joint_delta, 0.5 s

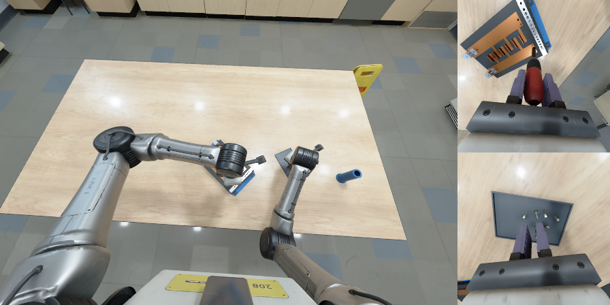R joints 7 -10 13 110 -19 -101 25, 443 -291 47, 18 -17 -97, -70 -71 0, 13. L joints 66 19 -87 122 67 -97 20, 342 1 183, 0 -1 -100, -99 -16 0, 30. Torso joints 375. Base. Camera 216 3 738, 36 2 -93, 5 -100 0

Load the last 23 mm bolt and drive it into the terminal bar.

R497496505480494519515500 L511498511504519489505470 B500500500
